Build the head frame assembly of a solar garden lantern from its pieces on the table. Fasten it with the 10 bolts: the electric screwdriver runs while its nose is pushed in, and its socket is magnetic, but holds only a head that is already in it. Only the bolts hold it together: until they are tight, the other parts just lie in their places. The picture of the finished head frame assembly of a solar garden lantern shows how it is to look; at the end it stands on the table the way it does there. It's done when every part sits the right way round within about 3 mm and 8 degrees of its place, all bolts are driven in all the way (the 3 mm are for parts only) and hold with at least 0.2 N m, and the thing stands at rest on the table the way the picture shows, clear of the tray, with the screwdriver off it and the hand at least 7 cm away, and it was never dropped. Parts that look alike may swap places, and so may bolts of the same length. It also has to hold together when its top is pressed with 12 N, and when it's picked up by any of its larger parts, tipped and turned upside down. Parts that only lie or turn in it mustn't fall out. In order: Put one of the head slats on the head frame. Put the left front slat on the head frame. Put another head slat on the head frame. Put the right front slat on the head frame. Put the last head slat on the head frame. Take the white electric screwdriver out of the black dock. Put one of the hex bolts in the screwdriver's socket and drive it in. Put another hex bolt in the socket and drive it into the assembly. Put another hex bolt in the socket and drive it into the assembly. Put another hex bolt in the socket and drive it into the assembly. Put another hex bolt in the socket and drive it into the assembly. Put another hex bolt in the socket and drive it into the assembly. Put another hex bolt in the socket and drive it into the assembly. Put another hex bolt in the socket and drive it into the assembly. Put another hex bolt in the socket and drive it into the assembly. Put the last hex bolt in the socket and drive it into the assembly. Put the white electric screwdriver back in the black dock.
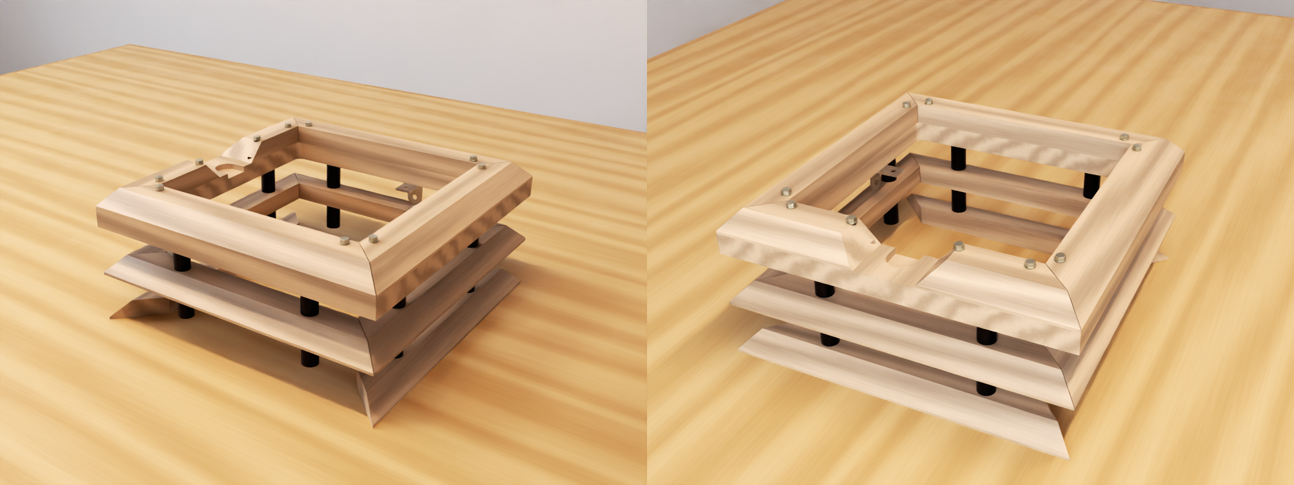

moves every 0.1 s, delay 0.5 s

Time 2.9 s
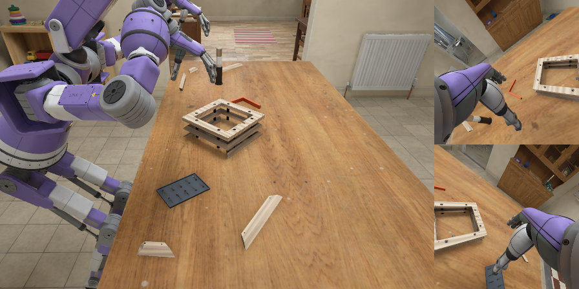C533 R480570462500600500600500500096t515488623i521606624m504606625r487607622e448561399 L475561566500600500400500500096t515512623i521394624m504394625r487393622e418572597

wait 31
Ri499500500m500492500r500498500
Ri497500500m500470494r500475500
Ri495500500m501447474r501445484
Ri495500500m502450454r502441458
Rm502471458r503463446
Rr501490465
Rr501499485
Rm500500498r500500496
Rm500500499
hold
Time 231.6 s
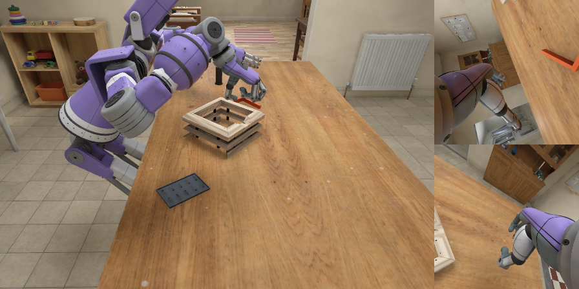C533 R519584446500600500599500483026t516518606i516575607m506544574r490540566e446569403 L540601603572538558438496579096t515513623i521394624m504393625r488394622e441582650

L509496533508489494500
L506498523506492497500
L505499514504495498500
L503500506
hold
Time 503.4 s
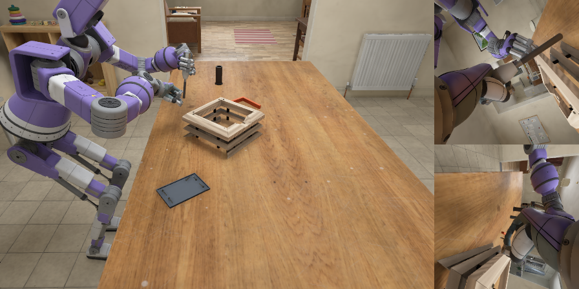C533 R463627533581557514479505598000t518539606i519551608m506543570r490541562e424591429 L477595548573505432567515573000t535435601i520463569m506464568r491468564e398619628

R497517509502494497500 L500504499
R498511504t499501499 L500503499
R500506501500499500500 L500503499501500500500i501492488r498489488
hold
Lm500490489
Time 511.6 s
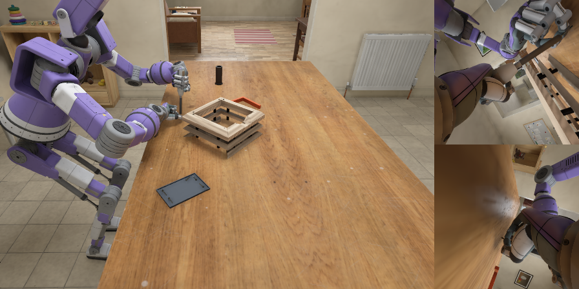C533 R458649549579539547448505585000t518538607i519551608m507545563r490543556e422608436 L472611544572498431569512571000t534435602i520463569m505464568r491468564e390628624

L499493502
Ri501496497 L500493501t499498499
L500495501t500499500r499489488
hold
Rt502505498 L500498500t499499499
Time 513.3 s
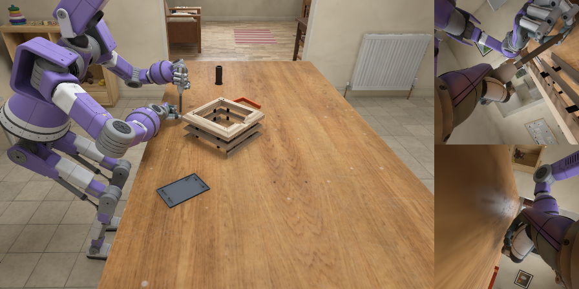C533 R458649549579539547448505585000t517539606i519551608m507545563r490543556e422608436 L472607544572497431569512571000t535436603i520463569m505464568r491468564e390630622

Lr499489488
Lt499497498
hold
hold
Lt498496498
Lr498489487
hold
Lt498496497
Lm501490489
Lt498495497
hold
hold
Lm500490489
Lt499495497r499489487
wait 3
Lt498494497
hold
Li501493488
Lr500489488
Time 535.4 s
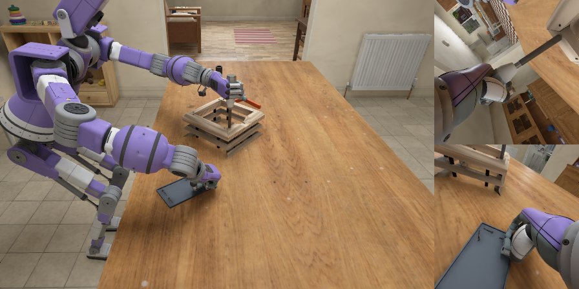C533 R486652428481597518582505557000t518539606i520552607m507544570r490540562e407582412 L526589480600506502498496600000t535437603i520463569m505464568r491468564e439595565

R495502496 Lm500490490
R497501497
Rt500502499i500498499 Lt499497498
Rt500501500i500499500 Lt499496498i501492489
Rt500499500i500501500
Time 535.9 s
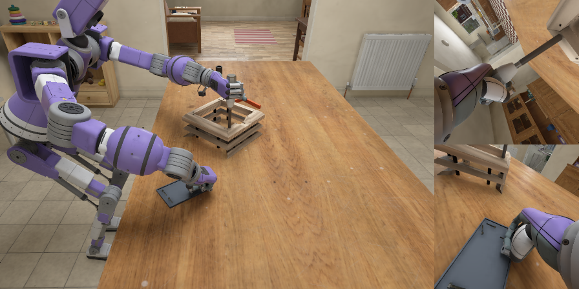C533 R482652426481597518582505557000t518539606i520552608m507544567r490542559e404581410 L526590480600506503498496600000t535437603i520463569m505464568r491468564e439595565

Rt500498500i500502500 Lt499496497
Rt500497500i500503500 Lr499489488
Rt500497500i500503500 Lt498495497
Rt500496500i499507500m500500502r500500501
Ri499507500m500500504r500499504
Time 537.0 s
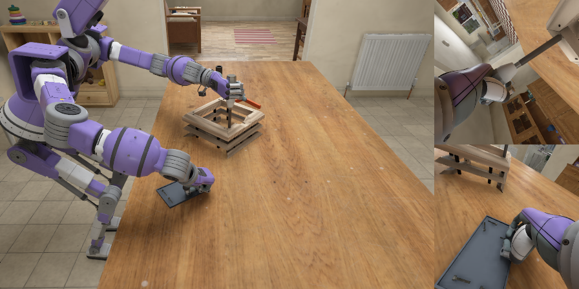C533 R481652425481597518582505557003t518534606i519560607m507543570r490541562e404581410 L526590480600506502498496600000t535436602i520463569m505464568r491468564e439595565

hold
hold
Ri499499501 Lr498490488
Rm499500501
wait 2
Ri500499500
R500501499 Lt498494496r499489488
R500497499
R502490497i500499500
R505480494 Lr500489488
R508477490
R510484488 Li502493489
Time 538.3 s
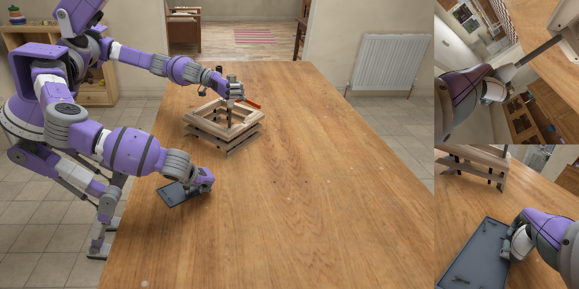C533 R481652425481597518582505557004t518534606i518561608m506543574r490540566e404581410 L526590480600506502498496600000t535435602i520463569m505464568r490468564e439595565

R511496487 Lm501490490
R510504489
R507507493 Lt499498499
Lt500499500
Lt500499500
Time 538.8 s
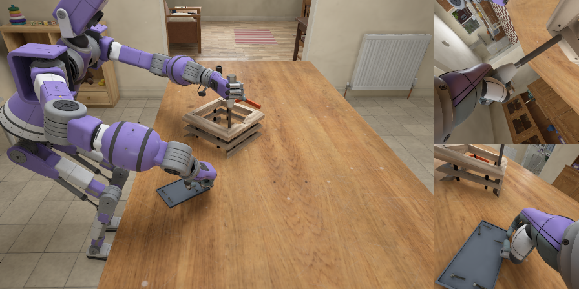C533 R484643420481597518582505557003t518534606i518560608m506543574r490540566e405579410 L526590480600506502498496600000t534435602i520463569m505464568r491468564e439595565

hold
Lm500490490
hold
Lr499489488
Li501492489
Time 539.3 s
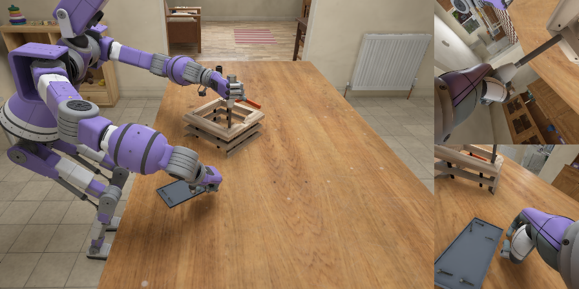C533 R486645418481597518582505557003t518534606i518560608m506543574r490540566e410581414 L526590480600506502498496600000t535436603i520463569m506464568r491468564e439595565

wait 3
Lt498497498
hold
Lt498496497
Lr498489488
hold
hold
R500501500500499500500 Lt498496498m500490489
R497503503500497500500
R494505508500493500500 Lt499495497
R491508512500490500500 Lt499495497r499489488
R489510514500488500500
R491510510500491500500
R496509505
R499509501 Lt498495497
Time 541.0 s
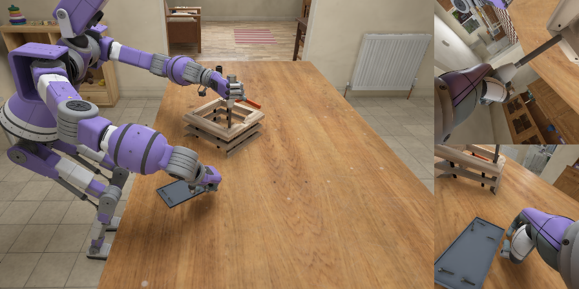C533 R485646420480597516578505562003t518534606i518560608m506543574r490540566e409581413 L526590480600506502498496600000t535436602i520463569m505464568r490468564e439595565

R500507500 Lr500489488
R500505500 Lt498494497
R500504500
R500503500500499500500
hold
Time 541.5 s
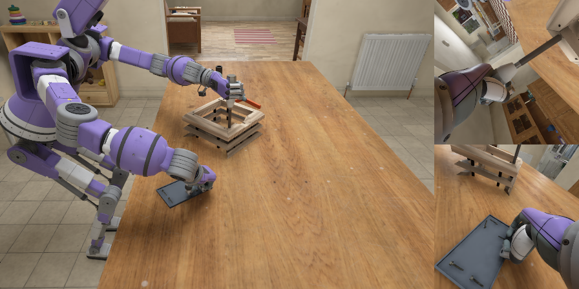C533 R481651424479597514571505570003t518534606i518560608m506543574r490540566e409583413 L526590480600506502498496600000t534435602i520463569m505464568r490468564e439595565

Lt499497498
R500502500500500501500 Lt500498498
hold
Lt499497498
hold
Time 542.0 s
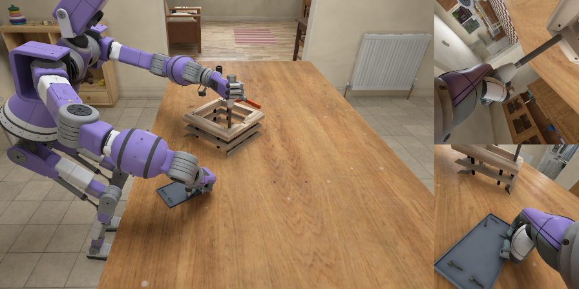C533 R481652424479597514571505570003t518534606i518560608m506543574r490540566e409584413 L526590480600506502498496600000t534435603i520463569m505464568r491468564e439595565

hold
Lt498496498r499490488
Rt500504500i501495500
hold
Ri501495500 Lt499495497
Rt500502500i500495500
hold
Rt500498500i499500500
Rt500500499i500499499m500500498r500500498 Lt498495497
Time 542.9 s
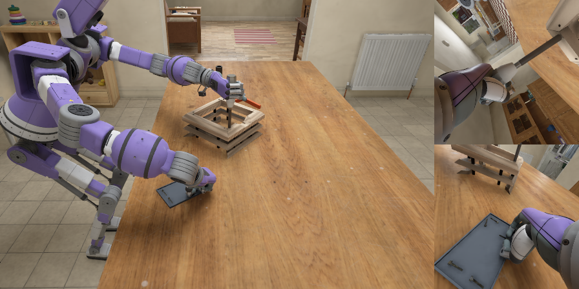C533 R481652424478597515571505570000t518536606i519556608m506543574r490540566e409584414 L526590480600506502498496600000t535436603i520463569m505464568r491468564e439595565

Rt500502499i501497499m500500497r500500497
Rt500503499
Rm500500497r500500497 Lt498494496
Rm500500497r500500497
Rt500503499i500498499m501500497
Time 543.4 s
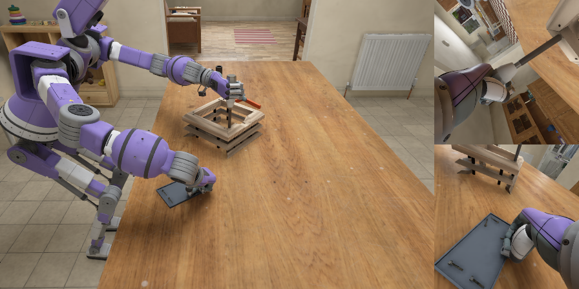C533 R481652424478597514571505570000t518537606i519553607m506543573r490540565e409584414 L526590480600506502498496600000t535436602i520463569m505464568r491468564e439595565

R500500500m500500497r500501498
R500499500m500501498
R500495499e500494499
R501491499
R501491499
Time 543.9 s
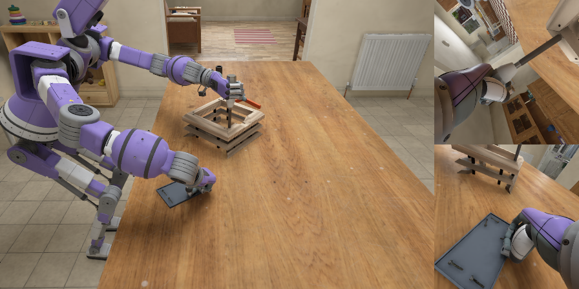C533 R481652424478597514571505570000t518538606i520551607m506543568r490540560e409584414 L526590480600506502498496600000t534435602i520463569m505464568r491468564e439595565

Lr498490488
Lt498494496
Ri500497498
hold
Lr499489488
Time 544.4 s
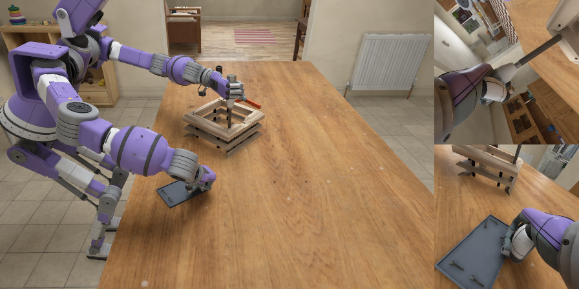C533 R481649424478597514571506570000t518539606i519552608m506544567r490541559e409582413 L526590480600506502498496600000t534435602i520463569m505464568r491468564e439594565

Li502493489
Rt500502500 Lt499493496
Rt500501500i500498499 Lr500489488
Rm500500501r500500501 Lt499498499
Lt499499499
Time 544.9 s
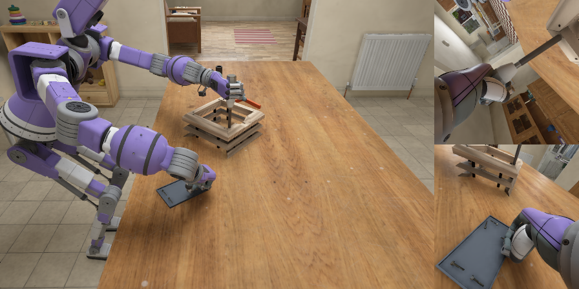C533 R481649423478597514571505570000t518539606i519551607m506544567r490541559e409582413 L526590480600506502498496600000t534435602i520463569m505464568r490468564e439595565

Rm500500502
Rr500500501
Lt499498499
Rm500500501r500500501
hold
hold
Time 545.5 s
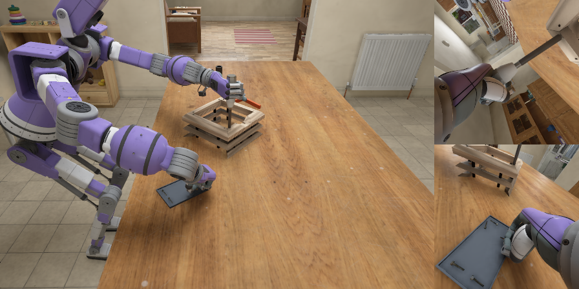C533 R481649423478597514571505570000t518539606i519552608m506544568r490541560e409582413 L526590480600506502498496600000t535436603i520463569m505464568r491468564e439594565

Rm500500501r500499501 L500504500499499499500
L500502500499498499500e500503500
L500500500500497499500r499490488
L499498501500497499500e500498499
L499497501500497499500i501492489e500496500
Rt501500500 L499497501499497499500
L499495500e502494501
L499493500
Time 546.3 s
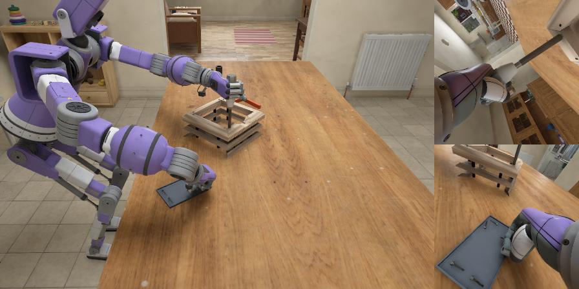C533 R481649423478597514571506570000t518539606i519552608m506544569r490540562e409582413 L526589481600506505495496600000t535437603i520463569m505464568r491468564e439594565

Rt499501500
hold
hold
Rt500501500
hold
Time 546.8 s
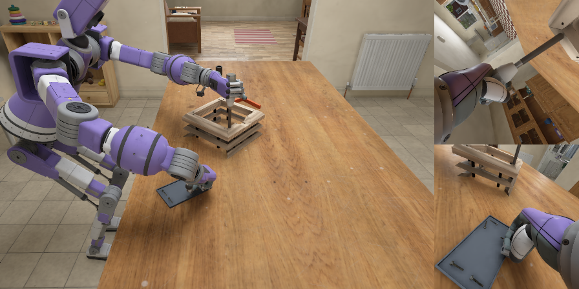C533 R481649423478597514571506570000t518538606i519551608m506544569r490540562e409582413 L526587481600505508492496600000t535437603i520463569m506464568r491468564e440592565

Lr498490488
hold
hold
hold
Lt499497499
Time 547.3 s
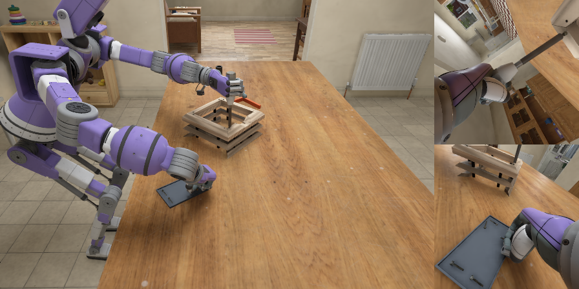C533 R481649423478597514571505570000t518538606i519551608m506544569r490540562e409582413 L526587481600505508492497600000t535437603i520463569m506464568r491468564e440592565

Lt499497498
Lt499496498r499489488
hold
hold
Lt499497498
Lt499498499i501492489
hold
Lr499489488
hold
Lt499497498
hold
hold
Lt498496498
hold
hold
Lt499496497r500489488
hold
Lt498495497
hold
Lt499497498
Lt500499499
Lr499490487
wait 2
Lt499497499
hold
Lr498489488
hold
Lt498496498
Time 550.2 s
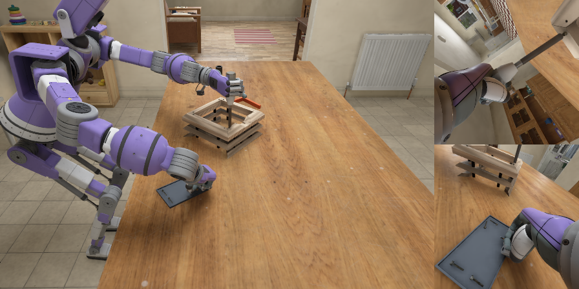C533 R481649423478597514571505570000t518538606i519551608m506544569r490540562e409582413 L526587481600505508492497600000t535436603i520463569m506464568r490468564e440592565

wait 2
R500498503 L499499500t498495497
R499495507499498499500 L499497500
R497490513497496497500 L499495501500500502500
R494485521496494495500 L497494504500500503500t500498499r499489488
R493481529495491492500 L494494508500500505500
R492478536493488491500e486484491 L491494512500501508500t500499499e503485517
R491478542492487490500 L488494515500502511500t499498498
R489479546493486488500 L486495521500502513500
R488481546493486488500 L483498525500503515500t499497498
R489481547494486487500 L480499529499505516500
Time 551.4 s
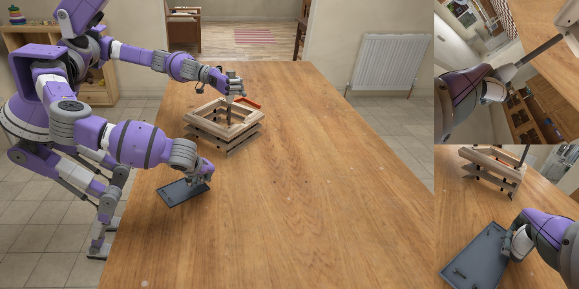C533 R480644430483598508566505575000t518538606i519551608m506544569r490540562e403578409 L525585482599507508492496600000t535436603i520463569m506464568r491468564e441589567

R490482545495486487500e500491501 L478501532498506516500t499496498
R488482545495485487500 L478502533498508514500t498496498
R487482546496485486500 L478503533497509512500m499490490
R486484544496486487500 L478506533496510511500r500489488
R488482544497486486500e509492505 L478503533495511509500t499497499i501493489
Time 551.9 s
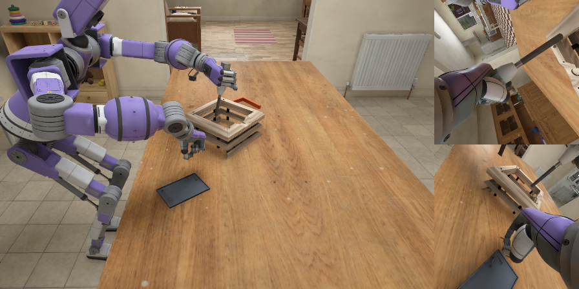C533 R476633453504600492547506588000t518538606i519551608m506544569r490540562e399572407 L517584492596528504498495600000t535436602i520463569m506464568r491468564e441582583

R488482544498485486500 L478504532495512507500t500498499
R488483545499485486500 L479505531494513504500t500499499
R489485547499485485500e516494511 L479505531493513502500m500490489
R489491547500485485500 L479506531493512499500t499498499e475517534
R489495546501484484500e519499513 L480505530493512497500t499497499
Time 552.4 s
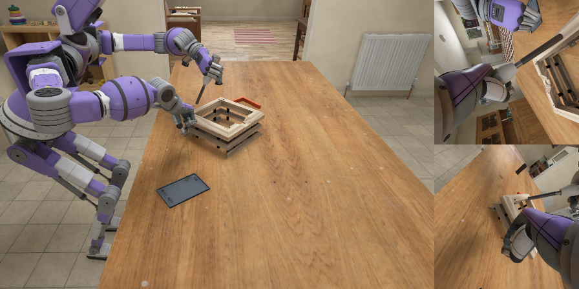C533 R472624477531594487524506597000t518538607i519551608m506544569r490540562e401568408 L505587509587547487514500599000t535436602i520463569m505464568r491468564e435579605

R489501544502485485500 L481506528493511496500m501490489r499490488
R490504543503485485500 L482502528492511493500t499497498
R490512541503486486500 L481506527492510492500t498496498
R491517539503487487500 L482507526493509492500
R491523539504487488500 L482507526492509490500
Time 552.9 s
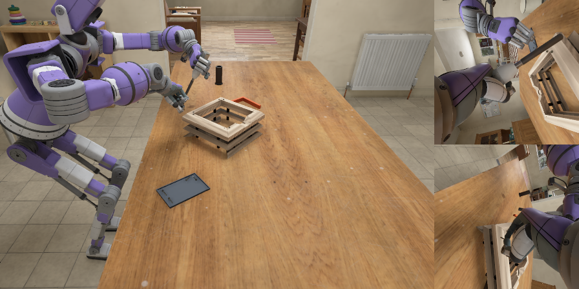C533 R467617502557582497498505600000t518538607i519551608m506544569r490540562e410567414 L494590525580547463536511593000t535437603i520463569m505464568r491468564e422586624

R492527537505487488500 L483507526492509489500t499498499r498490488e472525508
R492532537505488488500 L484509524493508490500
R493534535505488488500 L486510519494506491500t500498499
R494533532505489489500 L489512513495505492500e483523497
R494531528505490491500 L492513508496504494500
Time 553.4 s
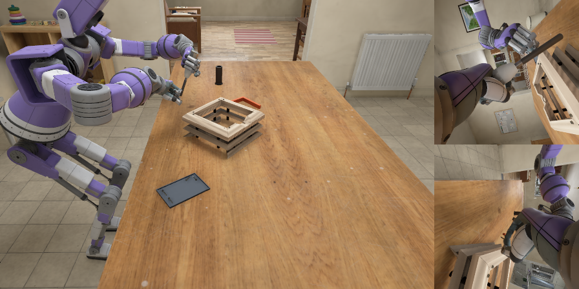C533 R463622527576562520471505596000t518538607i519551607m506544569r490540562e421577423 L482592539576527441556517581000t535436603i520463569m506464568r491468564e407601633

R494527521504492493500 L495512503497502497500t499498498e492518493
R496523513503494495500 L497511500499501499500t499497498m500490490
R498516507502497497500 L498510498i502493489e497511494
R499509503 L499507498t498497498
R499505500 L499504499500500500500
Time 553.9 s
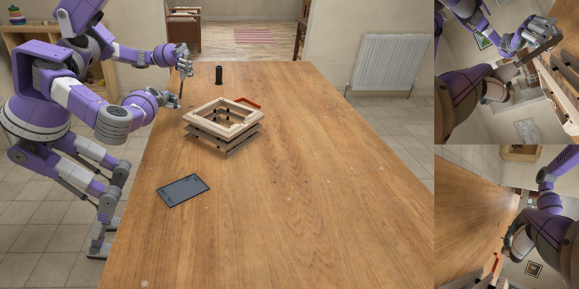C533 R459638546580544541453505588000t518538607i519551607m506544569r490540562e424599434 L475597548572508430568516572000t535437603i520463569m506464568r490468564e397612634

Lt499498499r499489488
L500500500
hold
hold
Rt500502499 Li501493489
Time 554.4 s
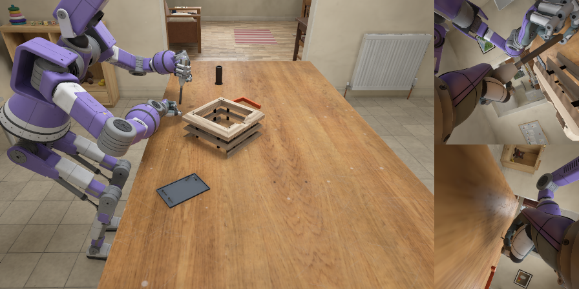C533 R458645550579539547448504585000t518538607i519551607m506544569r490540562e422608436 L474601547571505430569516571000t535436602i520463569m506464568r490468564e395618631

hold
L500500500501500500500
hold
hold
hold
hold
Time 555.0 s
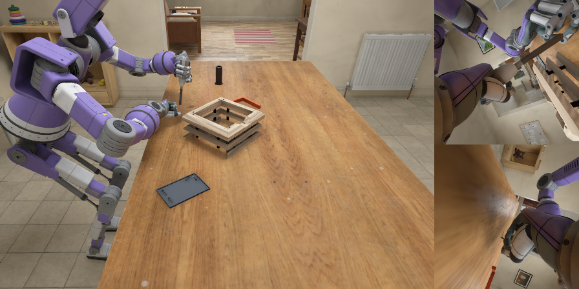C533 R458646550580539546448504585000t518539607i519551607m506544569r490540562e422608436 L474601547571505430569516571000t535437603i520463569m506464568r491468564e395618631

hold
R499502500 L500502499e499506496
R499504500 L499505497
R499505500 L499507496e498510493
R500505499 L499508496m499490489r499489488
R500504499 L499509496
R500503499 L500509496
R500502500 L500507498
